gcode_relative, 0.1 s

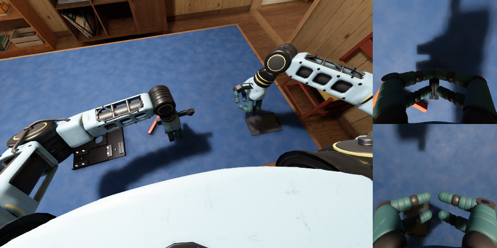R 386 -308 867, -2 20 -98, 99 11 0, 10, tips 19 -13 109, 19 13 109, -19 13 109, -19 -13 109. L 367 -25 803, -1 -11 -99, -100 -1 1, 0, tips 19 5 107, 19 -6 107, -19 -13 109, -19 11 108. Base. Camera 114 -16 1368, 43 -10 -90, -22 -97 0

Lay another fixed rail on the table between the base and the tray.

T1 G91 G1 X0.0 Y0.0 Z0.0 A0.0 B0.0 C0.0 S9.9
T2 G91 G1 X3.3 Y-14.5 Z-5.3
